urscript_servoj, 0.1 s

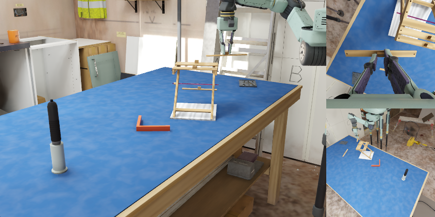R joints 60 114 -68 114 -59 99 -68, 613 28 257, -1 -1 -100, 78 63 -1, 17. Torso joints 617. Base. Camera -122 1554 529, 56 -77 -32, -81 -58 -1
servoj([1.0454, 1.9849, -1.1915, 1.9892, -1.0330, 1.7255, -1.1821])
rq_move(219)
set_torso([0.617])
set_base([0.000, 0.000, 0.0000])

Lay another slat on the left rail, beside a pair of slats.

servoj([0.9040, 1.9938, -1.2214, 1.9321, -1.0497, 1.7179, -1.0430])
rq_move(231)
set_torso([0.616])
